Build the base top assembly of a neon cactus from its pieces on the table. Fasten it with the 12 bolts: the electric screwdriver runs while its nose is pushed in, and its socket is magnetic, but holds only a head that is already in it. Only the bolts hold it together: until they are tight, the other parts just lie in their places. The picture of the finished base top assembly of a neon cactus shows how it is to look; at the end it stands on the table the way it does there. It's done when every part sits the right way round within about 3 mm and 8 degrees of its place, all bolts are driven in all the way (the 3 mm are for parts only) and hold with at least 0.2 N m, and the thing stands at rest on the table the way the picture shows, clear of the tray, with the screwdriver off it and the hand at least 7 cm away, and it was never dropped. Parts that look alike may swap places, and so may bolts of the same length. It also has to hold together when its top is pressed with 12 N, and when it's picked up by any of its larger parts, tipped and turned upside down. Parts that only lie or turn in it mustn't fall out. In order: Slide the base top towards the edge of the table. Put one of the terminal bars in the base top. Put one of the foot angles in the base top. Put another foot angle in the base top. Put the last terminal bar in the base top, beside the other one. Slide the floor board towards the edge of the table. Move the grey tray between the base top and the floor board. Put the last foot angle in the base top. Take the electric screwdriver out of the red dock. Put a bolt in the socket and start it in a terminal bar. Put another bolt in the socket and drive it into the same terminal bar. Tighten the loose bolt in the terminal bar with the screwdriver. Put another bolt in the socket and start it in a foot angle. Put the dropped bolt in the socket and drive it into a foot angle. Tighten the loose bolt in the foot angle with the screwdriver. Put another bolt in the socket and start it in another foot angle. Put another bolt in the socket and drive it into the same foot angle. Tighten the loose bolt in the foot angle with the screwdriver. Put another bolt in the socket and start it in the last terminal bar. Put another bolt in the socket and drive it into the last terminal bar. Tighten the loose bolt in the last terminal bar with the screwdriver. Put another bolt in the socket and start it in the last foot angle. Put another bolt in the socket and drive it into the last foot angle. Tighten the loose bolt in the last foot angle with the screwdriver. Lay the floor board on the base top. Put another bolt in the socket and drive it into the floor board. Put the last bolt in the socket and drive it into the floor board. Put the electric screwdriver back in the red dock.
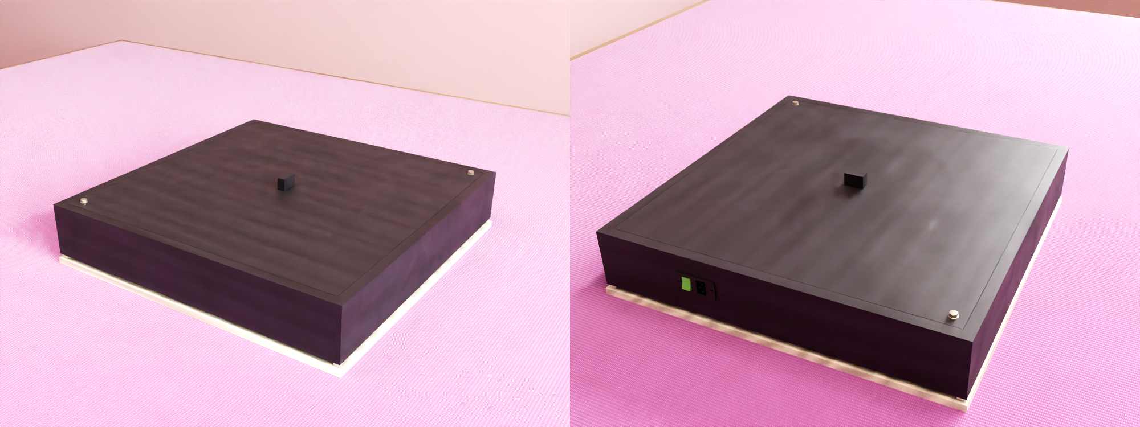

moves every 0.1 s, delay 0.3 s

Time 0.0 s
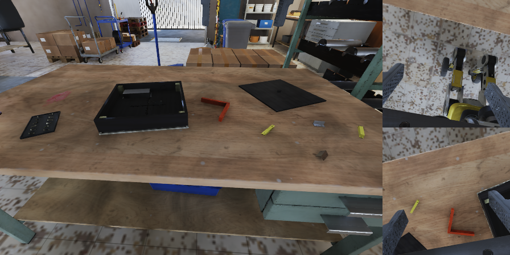C537 R521508333500600500400500508110e563486285 L438506304500600500600500492110e396479252 E504537

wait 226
R500499500 L500499500
R500496500e500496500 L500496500
R500490500e500490500 L500491500e500490500
R500484500e501484500 L500485500e500484500
R500479500e501479500 L500479500e500479500
R500475500e501474500 L500474500e500474500
R500471500e501469500 L500470500e499470500
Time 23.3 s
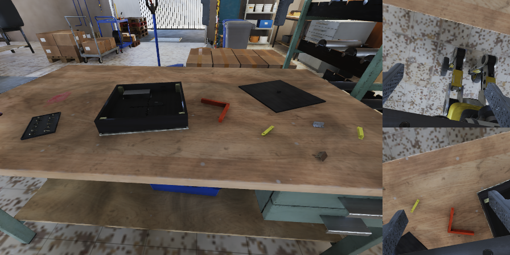C537 R521508333500600500400500508110e563485285 L438506304500600500600500492110e396478252 E504537

R500467500e501466501 L500467500e499466500
R499465500e503462503 L500465500e497461500
R499464500e506459504 L500465500e494458501
R500464501e509456506 L500465500e492455501
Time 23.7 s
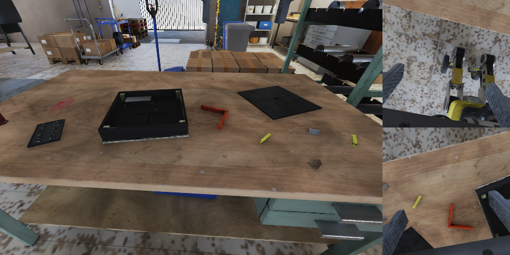C537 R521505333500600500400500508110e562485284 L438503304501600500600499492110e397477252 E504537

R499464501e512455509 L500466500e489453502
R499467501e514455512 L500468500e486452502
R499470502e517457514 L500471500e484452502
R499474502e518460516 L501475500e483454502
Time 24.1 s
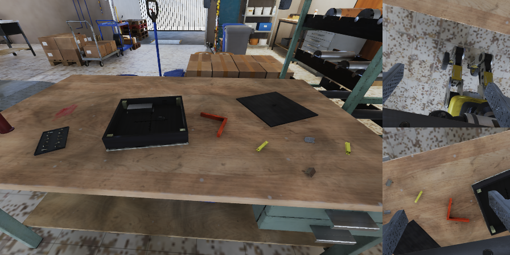C537 R521501333499600502400499508110e559480281 L438499304501600500600499492110e399474252 E504537

R498479502e519464517 L501481500e481459503
R498485502e519470517 L500487501e481465503
R499491502e518477516 L499493501e482472502
Re516484513 Le485480502
